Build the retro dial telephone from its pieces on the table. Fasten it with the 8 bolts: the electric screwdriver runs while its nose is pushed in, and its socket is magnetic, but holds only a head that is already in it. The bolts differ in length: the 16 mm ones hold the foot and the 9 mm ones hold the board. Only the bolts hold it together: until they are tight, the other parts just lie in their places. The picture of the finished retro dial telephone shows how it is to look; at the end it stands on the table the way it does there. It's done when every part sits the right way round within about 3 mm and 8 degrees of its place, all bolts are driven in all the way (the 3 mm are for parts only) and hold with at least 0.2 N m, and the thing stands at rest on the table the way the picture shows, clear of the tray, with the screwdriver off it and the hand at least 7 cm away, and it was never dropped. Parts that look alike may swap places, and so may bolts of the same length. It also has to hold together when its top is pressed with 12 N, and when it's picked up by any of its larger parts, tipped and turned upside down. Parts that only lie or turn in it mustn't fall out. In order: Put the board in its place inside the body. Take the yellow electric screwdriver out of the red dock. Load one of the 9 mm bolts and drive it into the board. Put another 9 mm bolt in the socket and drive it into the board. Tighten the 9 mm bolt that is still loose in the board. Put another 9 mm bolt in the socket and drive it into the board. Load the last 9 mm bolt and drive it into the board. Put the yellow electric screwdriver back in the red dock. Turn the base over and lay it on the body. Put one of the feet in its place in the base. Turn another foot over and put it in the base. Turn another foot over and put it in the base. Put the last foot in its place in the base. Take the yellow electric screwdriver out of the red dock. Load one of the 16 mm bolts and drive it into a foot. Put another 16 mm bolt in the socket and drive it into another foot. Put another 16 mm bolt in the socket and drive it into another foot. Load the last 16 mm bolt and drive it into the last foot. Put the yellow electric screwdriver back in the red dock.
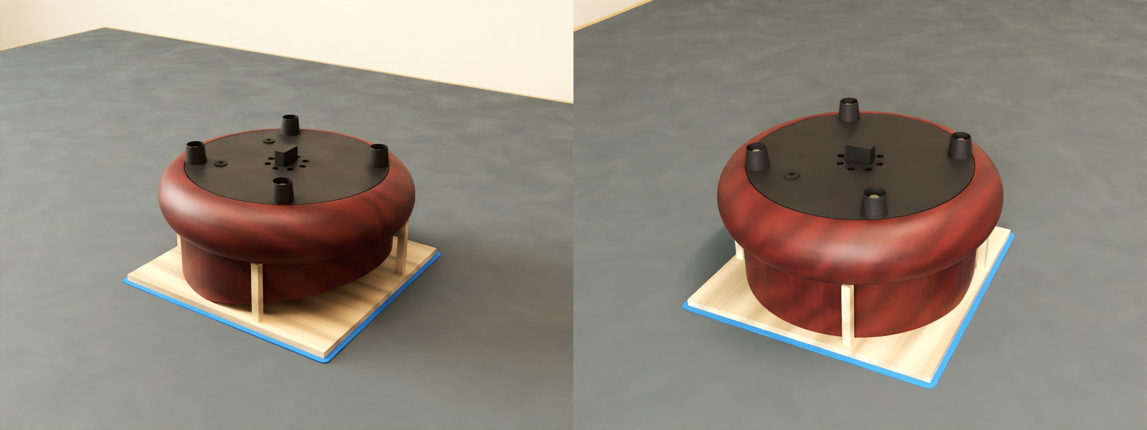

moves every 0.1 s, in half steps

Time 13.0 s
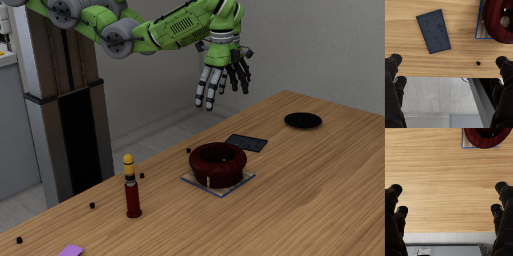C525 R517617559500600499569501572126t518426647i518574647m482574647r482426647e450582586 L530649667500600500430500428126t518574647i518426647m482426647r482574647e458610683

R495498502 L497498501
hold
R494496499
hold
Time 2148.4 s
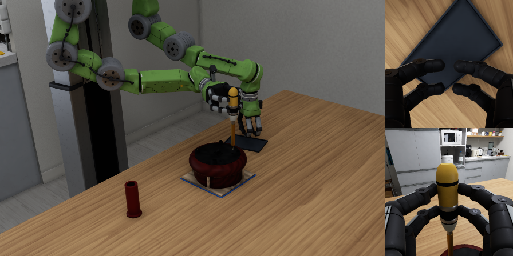C525 R527645612543500410410500457022t518480645i518518644m482518644r482480645e426631653 L547704674500600500474500597011t518513630i518487630m482487630r482513631e484627715

Ri499464479m499463479r499540476
Ri499464479m499463479r499540476
Ri499464479m499463479r499540476
Ri499463479m499463479r499540476
Ri499463479m499463479r499540476
Ri499464479m499463479r499540476
Ri499464479m499463479r499540476
Ri499463479m499463479r499540476
Ri499463479m499463479r499540476
Ri499463479m499463479r499540476
Ri499464479m499463479r499540476
Ri499464479m499463479r499540476
Ri499463479m499463479r499540476
Ri499463479m499463479r499540476
Ri499463479m499463479r499540476
Ri499464479m499463479r499540476
Ri499464479m499463479r499540476
Rt501526488i499463479m499463479r499540476
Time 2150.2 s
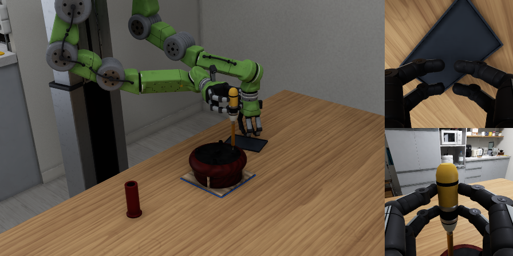C525 R527645612543500410410500457022t518480645i518518644m482518644r482480645e426631653 L547704674500600500474500597011t518513630i518487630m482487630r482513631e484627715

Ri499463479m499463479r499540476
Ri499463479m499463479r499540476
Ri499463479m499463479r499540476
Ri499463479m499463479r499540476
Ri499463479m499463479r499540476
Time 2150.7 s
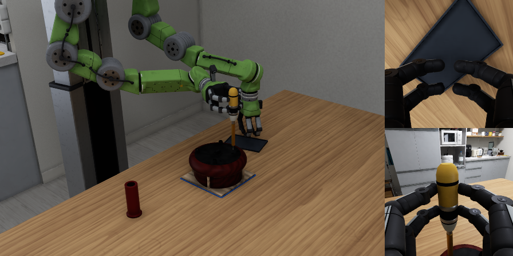C525 R527645612543500410410500457022t519480645i518518644m482518644r482480645e426631653 L547704674500600500474500597011t518513630i518487630m482487630r482513631e484627715

Ri499463479m499463479r499540476
Ri499463479m499463479r499540476
Ri499463479m499463479r499540476
Ri499463479m499463479r499540476
Ri499463479m499463479r499540476
Ri499463479m499463479r499540476
Ri499463479m499463479r499540476
Ri499463479m499463479r499540476
Ri499463479m499463479r499540476
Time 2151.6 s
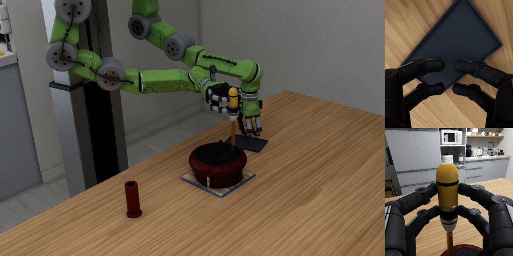C525 R527645612543500410410500457022t519480645i518518644m482518644r482480645e426631653 L547704674500600500474500597011t518513630i518487630m482487630r482513631e484627715

Ri499463479m499463479r499540476
Ri499463479m499463479r499540476
Ri499463479m499463479r499540476
Ri499463479m499463479r499540476
Ri499463479m499463479r499540476
Ri499463479m499463479r499540476
Ri499463479m499463479r499540476
Ri499463479m499463479r499540476
Ri499463479m499463479r499540476
Ri499463479m499463479r499540476
Rt499526488i499463479m499463479r499540476
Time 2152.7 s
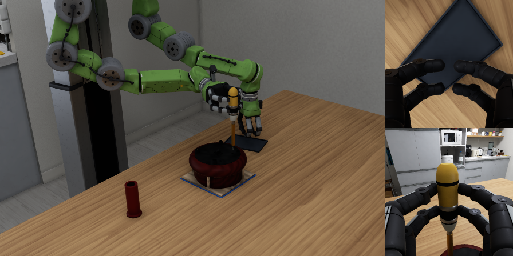C525 R527645612543500410410500457022t519480645i518518644m482518644r482480645e426631653 L547704674500600500474500597011t518513630i518487630m482487630r482513631e484627715

Ri499463479m499463479r499540476
Ri499463479m499463479
Ri499463479m499463479
Ri499463479m499463479
Ri499463479m499463479
Ri499463479m499463479
Ri499463479m499463479
Ri499463479m499463479
Ri499463479m499463479
Ri499463479m499463479
Ri499463479m499463479
Ri499463479m499463479
Ri499463479m499463479r499540477
Ri499463479m499463479r499540477
Ri499463479m499463479r499540477
Ri499463479m499463479
Ri499463479m499463479r499540477
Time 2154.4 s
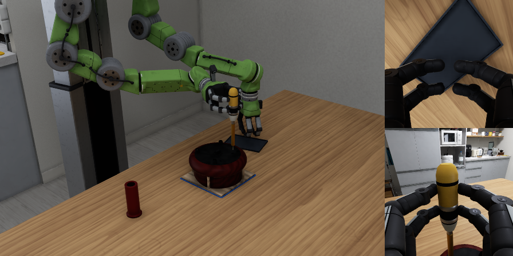C525 R527645612543500410410500457022t518480645i518518644m482518644r482480645e426631653 L547704674500600500474500597011t518513630i518487630m482487630r482513631e484627715

Ri499463479m499463479r499540477
Ri499463479m499463479r499540477
Ri499463479m499463479r499540477
Ri499463479m499463479r499540477
Ri499463479m499463479r499540477
Ri499463479m499463479r499540477
Ri499463479m499463479r499540477
Ri499463479m499463479r499540477
Ri499463479m499463479r499540477
Ri499463479m499463479r499540477
Ri499463479m499463479r499540477
Ri499463479m499463479r499540477
Ri499463479m499463479r499540477
Ri499463479m499463479r499540477
Ri499463479m499463479r499540477
Rt501526488i499463479m499463479r499540477
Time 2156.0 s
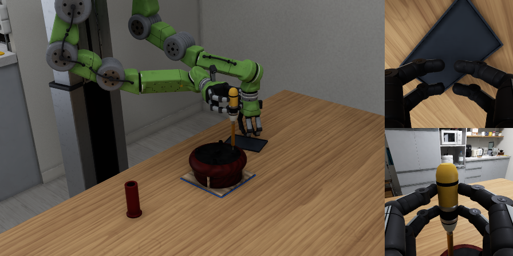C525 R527645612543500410410500457022t518480645i518518644m482518644r482480645e426631653 L547704674500600500474500597011t518513630i518487630m482487630r482513631e484627715

Ri499463479m499463479r499540477
Ri499463479m499463479r499540477
Ri499463479m499463479r499540477
Ri499463479m499463479r499540477
Ri499463479m499463479r499540477
Ri499463479m499463479r499540477
Ri499463479m499463479r499540477
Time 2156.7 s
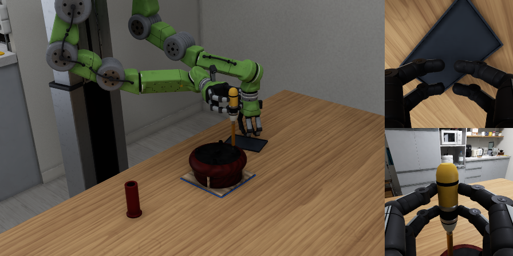C525 R527645612543500410410500457022t519480645i518518644m482518644r482480645e426631653 L547704674500600500474500597011t518513630i518487630m482487630r482513631e484627715

Ri499463479m499463479r499540477
Ri499463479m499463479r499540477
Ri499463479m499463479r499540477
Ri499463479m499463479r499540477
Ri499463479m499463479r499540477
Ri499463479m499463479r499540477
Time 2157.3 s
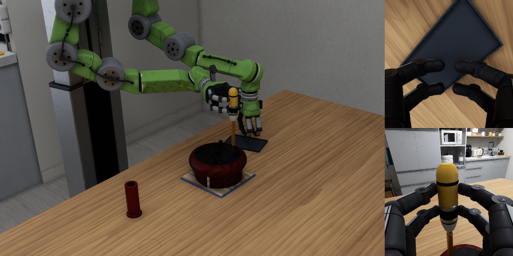C525 R527645612543500410410500457022t519480645i518518644m482518644r482480645e426631653 L547704674500600500474500597011t518513630i518487630m482487630r482513631e484627715

Ri499463479m499463479r499540477
Ri499463479m499463479r499540477
Ri499463479m499463479
Ri499463479m499463479
Ri499463479m499463479
Ri499463479m499463479
Ri499463479m499463479
Ri499463479m499463479
Ri499463479m499463479
Ri499463479m499463479
Ri499463479m499463479
Ri499463479m499463479
Ri499463479m499463479
Ri499463479m499463479
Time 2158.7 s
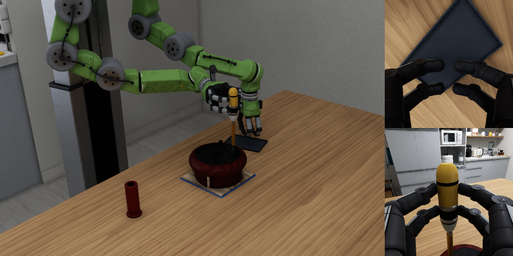C525 R527645612543500410410500457022t519480645i518518644m482518644r482480645e426631653 L547704674500600500474500597011t518513630i518487630m482487630r482513631e484627715

Ri499463479m499463479
Ri499463479m499463479
Ri499463479m499463479
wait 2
R498498499t499526488
R503500499
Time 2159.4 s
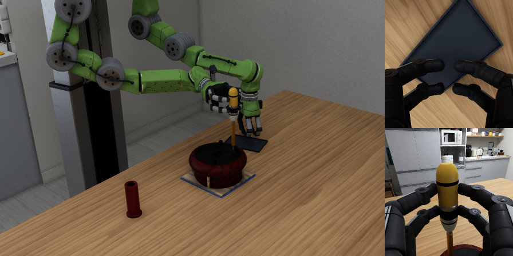C525 R527645612543500410410500457022t519480645i518518644m482518644r482480645e426631653 L547704674500600500474500597011t518513630i518487630m482487630r482513631e484627715

R506500501
R510502502
R511502500
R511502500
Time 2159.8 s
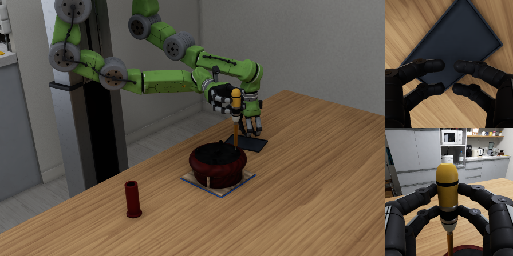C525 R529646612543500410410500457022t518480645i518518644m482518644r482480645e429630654 L547704674500600500474500597011t518513630i518487630m482487630r482513631e484627715

R508502501
R504506502
R500506500
R497506501m499463479
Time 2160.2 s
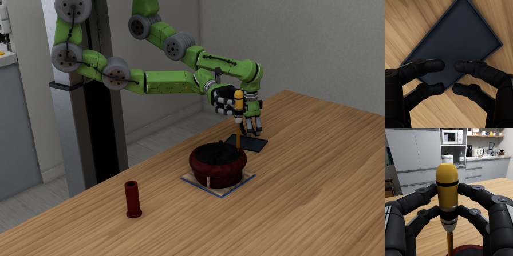C525 R531647612543500410410500457022t518480645i518518644m482518644r482480645e430631654 L547704674500600500474500597011t518513630i518487630m482487630r482513631e484627715

R496504500i499463479m499463479
R497502501i499463479m499463479
R497502501i499463479m499463479
Ri499463479m499463479
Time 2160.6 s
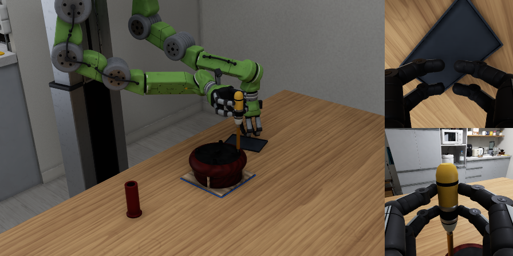C525 R531648612543500410410500457022t518480645i518518644m482518644r482480645e431631654 L547704674500600500474500597011t518513630i518487630m482487630r482513631e484627715

Ri499463479m499463479
R496500498i499463479m499463479
Ri499463479m499463479
Ri499463479m499463479
Ri499463479m499463479
Ri499463479m499463479
Ri499463479m499463479
Ri499463479m499463479r499540477
Ri499463479m499463479r499540477
Ri499463479m499463479r499540477
Ri499463479m499463479r499540477
Ri499463479m499463479r499540477
Ri499463479m499463479r499540477
Ri499463479m499463479r499540477
Ri499463479m499463479r499540477
Ri499463479m499463479r499540477
R497498501i499463479m499463479r499540477
R496498500i499463479m499463479r499540477
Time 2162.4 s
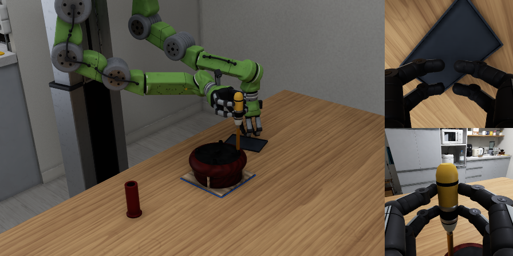C525 R531649612543500410410500457022t518480645i518518644m482518644r482480645e430631654 L547704674500600500474500597011t518513630i518487630m482487630r482513631e484627715

R496500500i499463479m499463479r499540477
Rt501526488i499463479m499463479r499540477
R497500501i499463479m499463479r499540477
R499500502i499463479m499463479r499540477
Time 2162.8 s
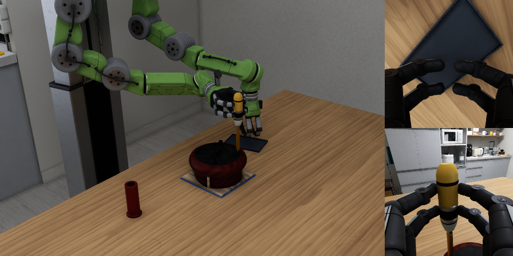C525 R531649612543500410410500457022t519480645i518518644m482518644r482480645e430631654 L547704674500600500474500597011t518513630i518487630m482487630r482513631e484627715

R500500500i499463479m499463479r499540477
Ri499463479m499463479r499540477
R497500501i499463479m499463479r499540477
R497500501i499463479m499463479r499540477
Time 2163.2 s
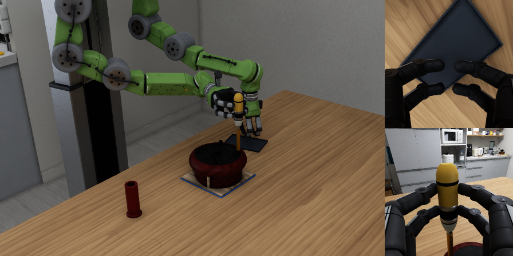C525 R531650612543500410410500457022t519480645i518518644m482518644r482480645e431631654 L547704674500600500474500597011t518513630i518487630m482487630r482513631e484627715

R498500499i499463479m499463479r499540477
R498500499i499463479m499463479r499540477
Ri499463479m499463479r499540477
R496502500i499463479m499463479r499540477
Ri499463479m499463479r499540477
R498504499i499463478m499463479r499540476
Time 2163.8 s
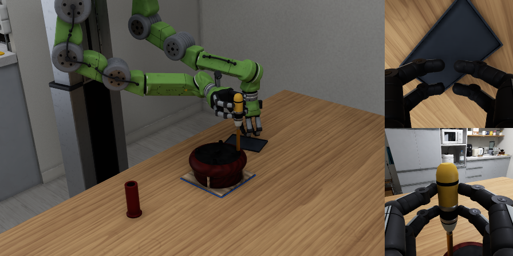C525 R531650612543500410410500457022t519480645i518518644m482518644r482480645e431631654 L547704674500600500474500597011t518513630i518487630m482487630r482513631e484627715

Ri499463478m499463479r499540476
Ri499463479m499463479r499540477
R498498499i499463479m499463479r499540477
Ri499463479m499463479r499540477
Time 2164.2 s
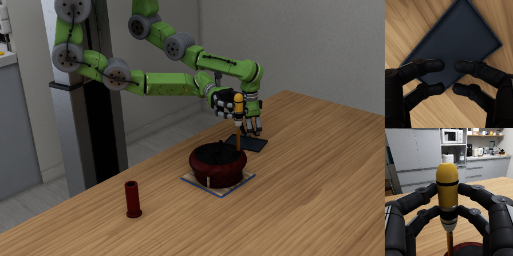C525 R531650612543500410410500457022t519480645i518518644m482518644r482480645e431631654 L547704674500600500474500597011t518513630i518487630m482487630r482513631e484627715

Ri499463479m499463479
Ri499463478m499463479r499540476
Ri499463478m499463479r499540476
Ri499463479m499463479
Ri499463479m499463479
Rm499463479
Rm499463479
Rm499463479
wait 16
Rt499526487
hold
hold
hold
Rr500540477
hold
hold
hold
hold
hold
hold
hold
hold
hold
Ri500463478
hold
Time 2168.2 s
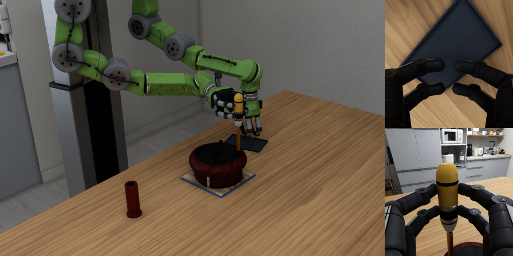C525 R531650612543500410410500457022t518480645i518518644m482518644r482480645e431631654 L547704674500600500474500597011t518513630i518487630m482487630r482513631e484627715

hold
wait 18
R497498501m499463479
R497492501m499463479
R497490501m499463479
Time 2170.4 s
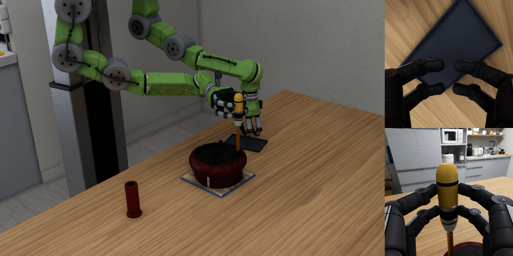C525 R531650612543501410410500457022t518480645i518518644m482518644r482480645e431631654 L548704674500600500474500597011t518513630i518487630m482487630r482513631e484627715

R496490500m499463479r499540477
R494494499m499463479r499540477
Rm499463479r499540477
R498498499m499463479r499540477
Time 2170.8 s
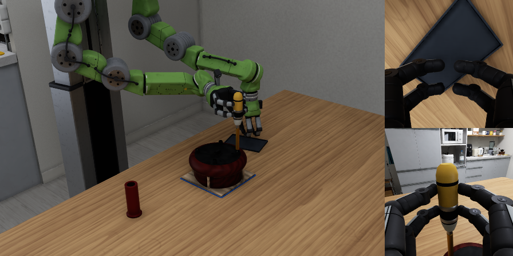C525 R531649612543500410410500457022t518480645i518518644m482518644r482480645e430631654 L547704674500600500474500597011t518513630i518487630m482487630r482513631e484627715

R501498498m499463479r499540477
R501498498m499463479r499540477
R500500500m499463479r499540477
Ri499463479m499463479r499540477
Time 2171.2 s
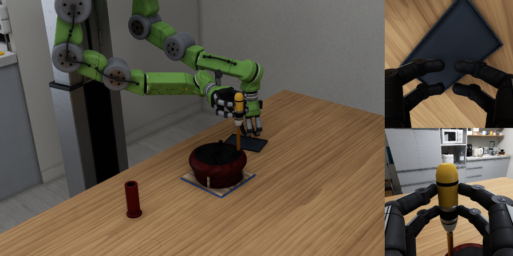C525 R531649612543500410410500457022t518480645i518518644m482518644r482480645e431631654 L548704674500600500474500597011t518513630i518487630m482487630r482513631e484627715

R496500500t501526488i499463479m499463479r499540477
R496500500i499463479m499463479r499540477
R497502501m499463479r499540477
R497502501i499463478m499463479r499540476
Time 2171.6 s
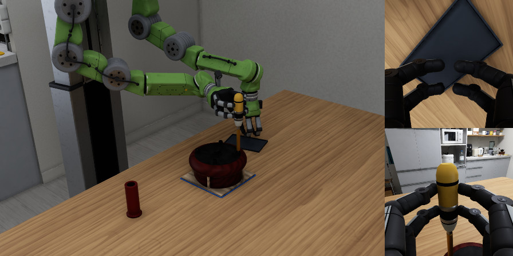C525 R531650612543500410410500457022t519480645i518518644m482518644r482480645e431631654 L547704674500600500474500597011t518513630i518487630m482487630r482513631e484627715

R497502501i499463478m499463479r499540476
Ri499463478m499463479r499540476
Rm499463479r499540477
Rm499463479r499540477
R496498498m499463479r499540477
Rm499463479r499540477
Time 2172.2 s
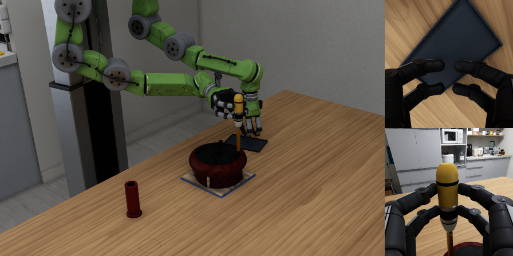C525 R531650612543500410410500457022t519480645i518518644m482518644r482480645e431631654 L547704674500600500474500597011t518513630i518487630m482487630r482513631e484627715

Rm499463479
Rm499463479
Rm499463479
Ri499463478m499463479
Ri499463478m499463479
hold
hold
hold
hold
hold
R497498501
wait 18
R498500499
hold
hold
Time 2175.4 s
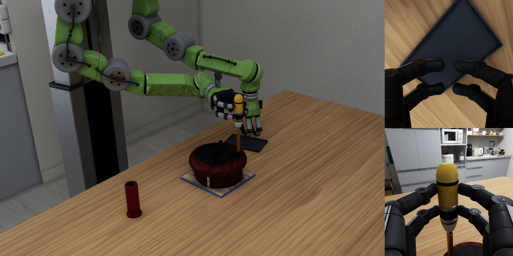C525 R531651612543500410410500457022t519480645i518518644m482518644r482480645e431631654 L547704674500600500474500597011t518513630i518487630m482487630r482513631e484627715

Rt499526487
hold
hold
Rt500526488
R497500501
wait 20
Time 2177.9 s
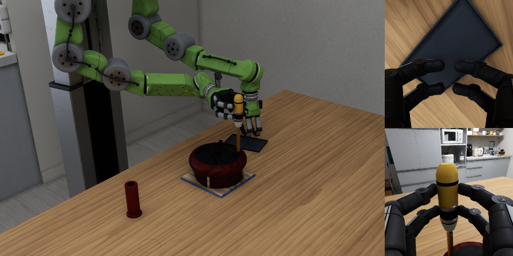C525 R531651612543500410410500457022t518480645i518518644m482518644r482480645e431631654 L547704674500600500474500597011t518513630i518487630m482487630r482513631e484627715

hold
hold
hold
hold
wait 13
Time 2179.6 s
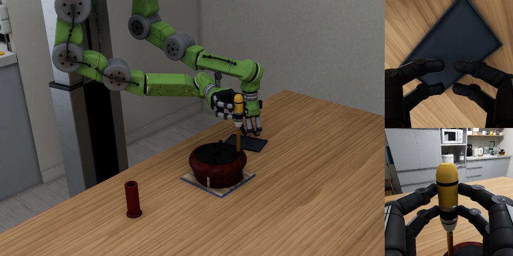C525 R531651612543500410410500457022t518480645i518518644m482518644r482480645e431631654 L547704674500600500474500597011t518513630i518487630m482487630r482513631e484627715

hold
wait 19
R498502499
R498504499
R498506499
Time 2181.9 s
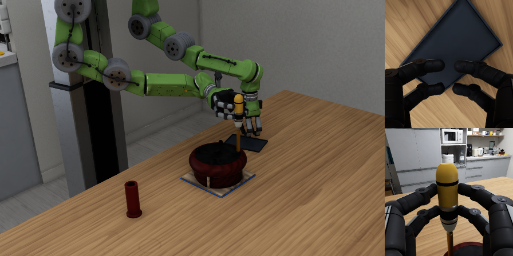C525 R531651612543500410410500457022t518480645i518518644m482518644r482480645e431631654 L547704674500600500474500597011t518513630i518487630m482487630r482513631e484627715

R498508499
Rm499463479
Rm499463479
R497508501m499463479
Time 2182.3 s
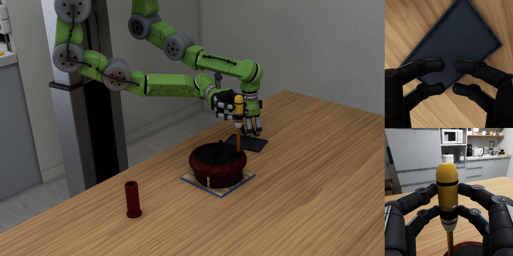C525 R531651612543500410410500457022t518480645i518518644m482518644r482480645e431631654 L547704674500600500474500597011t518513630i518487630m482487630r482513631e484627715

Rm499463479
R496508498m499463479
Rm499463479
Rm499463479
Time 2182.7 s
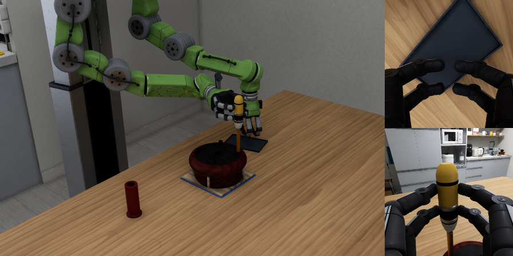C525 R531652612543500410410500457022t518480645i518518644m482518644r482480645e431632654 L547704674500600500474500597011t518513630i518487630m482487630r482513631e484627715

R498508499m499463479r499540477
Rm499463479r499540477
Rm499463479
R496508500m499463479
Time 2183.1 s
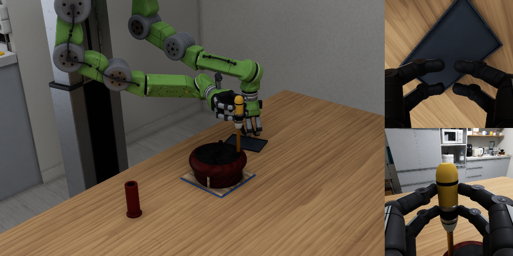C525 R531652612543500410410500457022t518480645i518518644m482518644r482480645e432632654 L547704674500600500474500597011t518513630i518487630m482487630r482513631e484627715

Rm499463479
R496508498m499463479
R498508499m499463479r499540477
R498508499m499463479r499540477
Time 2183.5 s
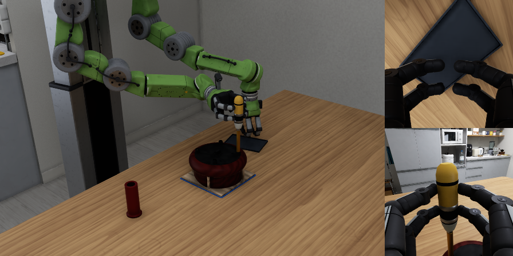C525 R531652612543500410410500457022t518480645i518518644m482518644r482480645e432632654 L547704674500600500474500597011t518513630i518487630m482487630r482513631e484627715

Ri499463479m499463479r499539477
Ri499463479m499463479r499539477
Rm499463479r499539477
Rm499463479r499539477
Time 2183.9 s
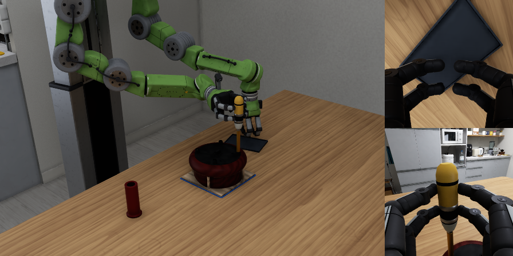C525 R531652612543500410410500457022t518480645i518518644m482518644r482480645e432632654 L547704674500600500474500597011t518513630i518487630m482487630r482513631e484627715

R496508498m499463479r499539477
Rm499463479r499539477
Rm499463479r499540477
R498508499m499463479r499540477
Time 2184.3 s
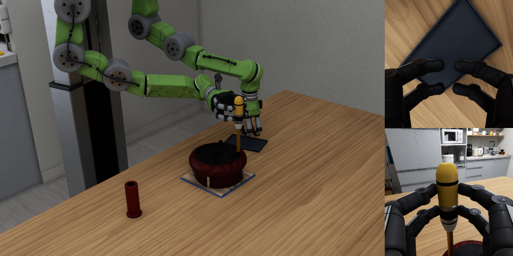C525 R531652612543500410410500457022t518480645i518518644m482518644r482480645e432632654 L547704674500600500474500597011t518513630i518487630m482487630r482513631e484627715

Rm499463479r499540477
Rm499463479r499539477
R496508500i499463478m499463479r499539477
Ri499463478m499463479r499539477
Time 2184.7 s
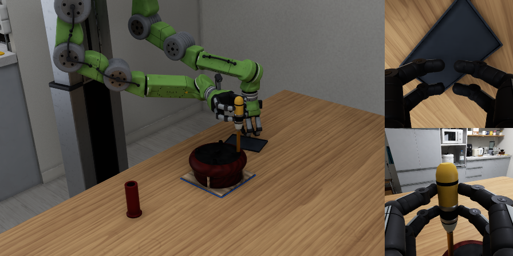C525 R531653612543500410410500457022t518480645i518518644m482518644r482480645e432632654 L547704674500600500474500597011t518513630i518487630m482487630r482513631e484627715

Ri499463479m499463479r499539477
R498508499i499463479m499463479r499540477
Ri499463479m499463479r499540477
Ri499463479m499463479r499539477
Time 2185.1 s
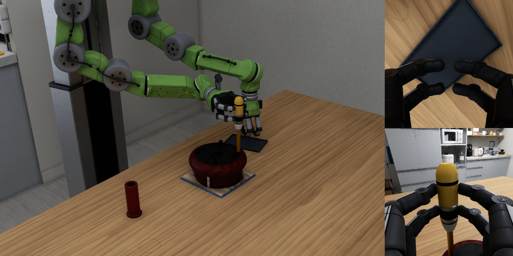C525 R531653612543500410410500457022t518480645i518518644m482518644r482480645e432632654 L547704674500600500474500597011t518513630i518487630m482487630r482513631e484627715

Ri499463479m499463479r499539477
R496508498i499463478m499463479r499539477
Ri499463478m499463479r499539477
Ri499463478m499463479r499539477
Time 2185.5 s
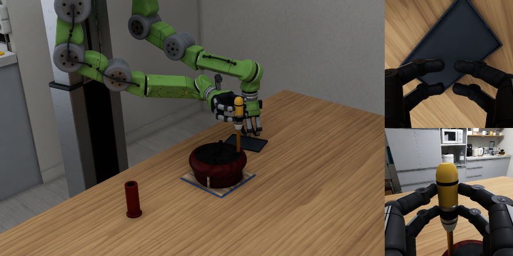C525 R531653612543500410410500457022t518480645i518518644m482518644r482480645e432632654 L547704674500600500474500597011t518513630i518487630m482487630r482513631e484627715

Ri499463478m499463479r499539477
R498508499i499463478m499463479r499539477
Ri499463478m499463479r499539477
Ri499463478m499463479r499539477
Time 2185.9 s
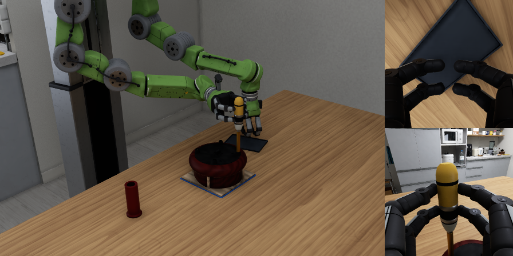C525 R531653612543500410410500457022t518480645i518518644m482518644r482480645e432632654 L547704674500600500474500597011t518513630i518487630m482487630r482513631e484627715

Ri499463478m499463479r499539477
R496508498i499463478m499463479r499539477
Ri499463478m499463479r499539477
Ri499463478r499539477
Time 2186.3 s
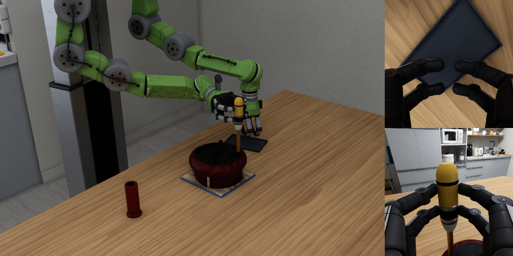C525 R531653612543500410410500457022t518480645i518518645m482519645r482481645e432632654 L547704674500600500474500597011t518513630i518487630m482487630r482513631e484627715

R497508501i499462478m499462478r499539478
Rt500523489i499459474m499459475r499536480
Rt500521491i499457472m499456472r499534483
Ri499456471m499456471r499533483
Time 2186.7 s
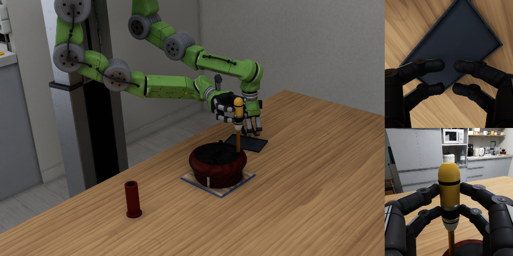C525 R531653612543500410410500457022t519482644i518520646m482520646r482482644e431632654 L547704674500600500474500597011t518513630i518487630m482487630r482513631e484627715

Ri499459474m499458474r499536481
Rt500525488i499461476m499460476r499538479
Rt500527487i499464479m499463479r499540477
R498508499i499464479m499463479r499540477
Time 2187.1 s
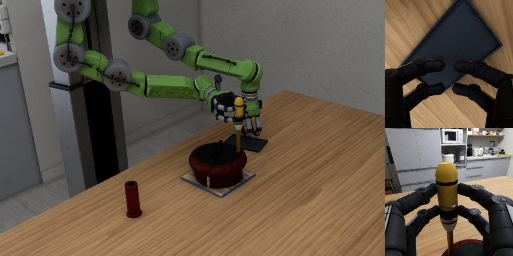C525 R531653612543500410410500457022t519479646i518517644m482518644r482480645e432632654 L547704674500600500474500597011t518513630i518487630m482487630r482513631e484627715

Ri499464479m499463479r499540477
Ri499464479m499463479r499540477
R496508498i499464479m499463479r499540477
Ri499464479m499463479r499540477
Ri499464479m499463479r499540477
Ri499464479m499463479r499540477
Ri499464479m499463479r499540477
Ri499464479m499463479r499540477
Ri499464479m499463479r499540477
Ri499464479m499463479r499540477
Ri499464479m499463479r499540476
Ri499464479m499463479r499540476
Ri499464479m499463479r499540476
Rt500527486i499464479m499463479r499540476
Ri499464479m499463479r499540476
Ri499464479m499463479r499540476
